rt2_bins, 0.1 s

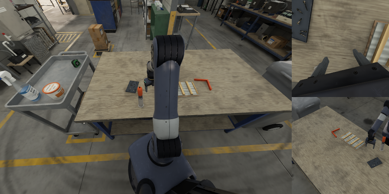R 497 -153 69, 0 0 -100, 4 -100 0, 80. Base. Camera 9 122 688, 55 -25 -80, -42 -91 0

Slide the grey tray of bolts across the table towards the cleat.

0 129 129 128 128 128 128 57 128 128 128
